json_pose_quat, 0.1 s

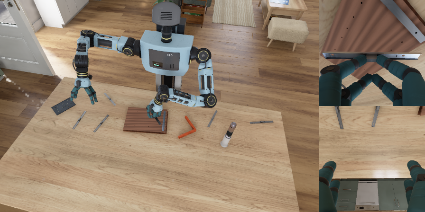R 485 -395 285, 47 0 -89, 0 100 0, 112, tips 19 -66 131, 19 66 131, -19 66 131, -19 -66 131. L 381 -24 113, 7 -32 -94, 67 71 -19, 13, tips 18 14 130, 19 -15 130, -19 -5 130, -19 6 130. Base. Camera 1146 208 1166, -62 -15 -77, -22 97 -1
{"right": {"position": [0.485, -0.395, 0.285], "rotation": [0.240, 0.000, 0.971, 0.001], "gripper": 0.112, "thumb": [0.019, -0.066, 0.131], "index": [0.019, 0.066, 0.131], "middle": [-0.019, 0.066, 0.131], "ring": [-0.019, -0.066, 0.131]}, "left": {"position": [0.381, -0.024, 0.113], "rotation": [0.094, 0.352, 0.921, -0.140], "gripper": 0.013, "thumb": [0.018, 0.014, 0.130], "index": [0.019, -0.015, 0.130], "middle": [-0.019, -0.005, 0.130], "ring": [-0.019, 0.006, 0.130]}, "base": [0.000, 0.000, 0.000]}

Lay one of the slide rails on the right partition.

{"left": {"position": [0.408, -0.088, 0.115], "rotation": [0.121, 0.478, 0.858, -0.145], "gripper": 0.000, "thumb": [0.018, 0.009, 0.128], "index": [0.019, -0.006, 0.127], "middle": [-0.019, 0.002, 0.127], "ring": [-0.019, -0.002, 0.126]}}
